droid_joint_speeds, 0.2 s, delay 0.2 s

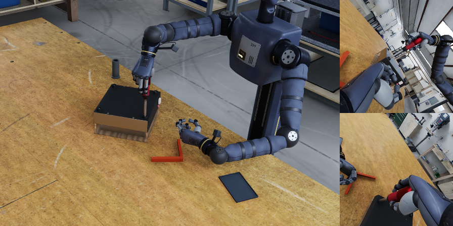R joints 85 15 -63 69 68 -80 10, 656 -19 257, -5 -8 -100, 78 62 -9, 22, tips 15 29 124, 23 66 125, 6 66 125, -10 43 56, -22 42 51. L joints 26 32 -31 75 140 -64 -2, 518 95 132, -45 -88 17, -89 46 0, 3, tips 18 -34 106, 18 -60 108, 6 -43 74, -10 -40 66, -21 -39 60. Torso joints 631. Base. Camera 1475 1273 1152, -49 -67 -55, -83 56 6

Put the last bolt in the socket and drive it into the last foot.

[0.00, 0.00, 0.00, 0.00, 0.00, 0.00, 0.00, 0.93, 0.000, 0.000, 0.000, 0.000, 0.000, 0.000, 0.000, 0.000, 0.000, 0.000, 0.000, 0.000, 0.000, 0.000, 0.000, 0.00, 0.00, 0.00, 0.00, 0.00, 0.00, 0.00, 0.97, 0.000, 0.000, 0.000, 0.000, 0.000, 0.000, 0.000, 0.000, 0.000, 0.000, 0.000, 0.000, 0.000, 0.000, 0.000, 0.000, 0.000, 0.000, 0.00]
